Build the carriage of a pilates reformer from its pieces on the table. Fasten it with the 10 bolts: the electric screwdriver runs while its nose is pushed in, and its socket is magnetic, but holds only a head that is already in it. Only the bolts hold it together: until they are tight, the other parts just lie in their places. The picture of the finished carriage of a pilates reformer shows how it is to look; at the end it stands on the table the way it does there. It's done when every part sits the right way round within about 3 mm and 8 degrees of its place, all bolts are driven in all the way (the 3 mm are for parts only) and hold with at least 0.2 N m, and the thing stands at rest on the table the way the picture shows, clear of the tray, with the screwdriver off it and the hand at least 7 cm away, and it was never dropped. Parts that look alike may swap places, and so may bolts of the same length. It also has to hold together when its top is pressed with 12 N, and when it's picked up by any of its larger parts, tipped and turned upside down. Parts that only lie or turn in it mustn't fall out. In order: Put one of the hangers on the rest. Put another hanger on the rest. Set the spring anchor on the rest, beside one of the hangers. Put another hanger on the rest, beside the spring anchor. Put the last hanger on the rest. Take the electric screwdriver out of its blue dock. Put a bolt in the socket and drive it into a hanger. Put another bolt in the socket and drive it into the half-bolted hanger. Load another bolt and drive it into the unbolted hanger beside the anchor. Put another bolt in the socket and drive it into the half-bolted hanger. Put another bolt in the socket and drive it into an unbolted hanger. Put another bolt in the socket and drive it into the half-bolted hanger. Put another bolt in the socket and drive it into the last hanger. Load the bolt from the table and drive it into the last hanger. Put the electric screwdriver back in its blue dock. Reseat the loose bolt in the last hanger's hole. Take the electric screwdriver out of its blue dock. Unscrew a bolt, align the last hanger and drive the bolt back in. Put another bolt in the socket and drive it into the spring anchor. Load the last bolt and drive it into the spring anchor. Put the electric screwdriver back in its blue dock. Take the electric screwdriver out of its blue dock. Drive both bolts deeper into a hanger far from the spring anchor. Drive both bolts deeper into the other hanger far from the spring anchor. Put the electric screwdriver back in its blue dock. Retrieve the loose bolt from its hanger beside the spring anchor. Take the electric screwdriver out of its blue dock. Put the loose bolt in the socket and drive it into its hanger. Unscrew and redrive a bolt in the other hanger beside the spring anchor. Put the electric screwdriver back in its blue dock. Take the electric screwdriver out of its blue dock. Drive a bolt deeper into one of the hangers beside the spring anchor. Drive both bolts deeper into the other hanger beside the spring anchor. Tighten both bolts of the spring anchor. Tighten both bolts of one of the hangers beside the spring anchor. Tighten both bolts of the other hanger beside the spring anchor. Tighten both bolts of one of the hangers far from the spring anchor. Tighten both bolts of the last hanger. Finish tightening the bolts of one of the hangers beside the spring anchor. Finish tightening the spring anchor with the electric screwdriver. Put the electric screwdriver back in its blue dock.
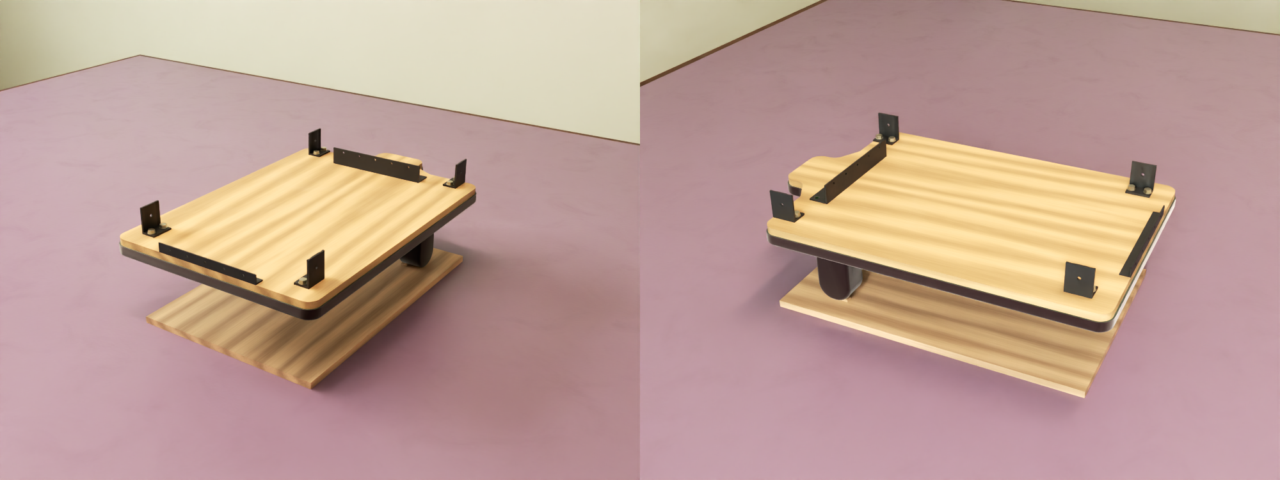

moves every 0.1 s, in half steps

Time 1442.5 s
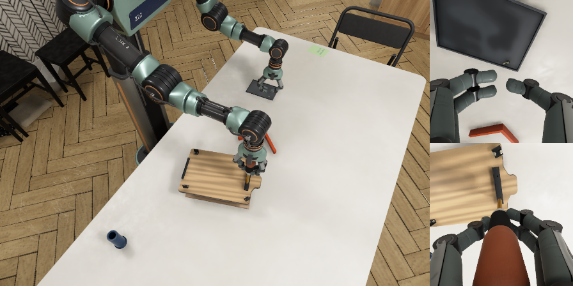C556 R520716368499600499595500470018t500478645i512515646m488512646e452654410 L554760500489599489597508478011t500515629i512486631m488487631e490681540

hold
hold
hold
hold
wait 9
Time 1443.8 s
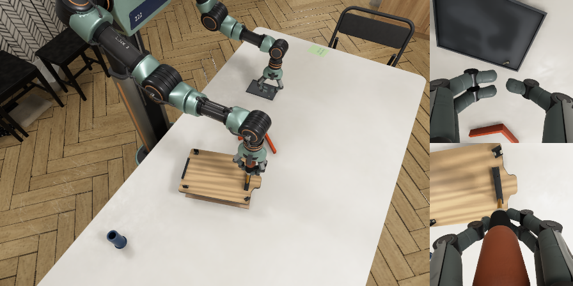C556 R520716368499600499595500470018t500478645i512515646m488512646e452654410 L554760500489599489597508478011t500515629i512486631m488487631e490681540

hold
Ri500474487
hold
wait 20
R500498500
